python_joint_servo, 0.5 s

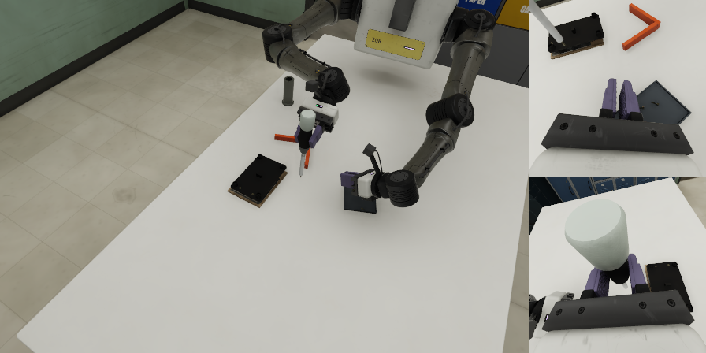R joints 86 17 -81 79 24 -68 71, 748 -50 239, 91 -2 -41, -2 -100 1, 31. L joints 72 7 -51 25 111 -91 70, 687 68 87, -21 -85 -48, -89 37 -26, 9. Torso joints 202. Base. Camera 1404 203 865, -58 -33 -74, -50 87 0
right.servo_j([1.492, 0.298, -1.415, 1.372, 0.420, -1.183, 1.236])
right.gripper.move(0.031)
left.servo_j([1.254, 0.131, -0.883, 0.437, 1.935, -1.585, 1.217])
left.gripper.move(0.009)
torso.move(0.202)
base.move(0.000, 0.000, 0.000)

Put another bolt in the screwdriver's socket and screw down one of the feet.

right.servo_j([1.460, 0.347, -1.409, 1.126, 0.464, -0.906, 1.104])
right.gripper.move(0.000)
left.servo_j([1.291, 0.221, -1.086, 0.772, 1.656, -1.564, 1.147])
torso.move(0.203)
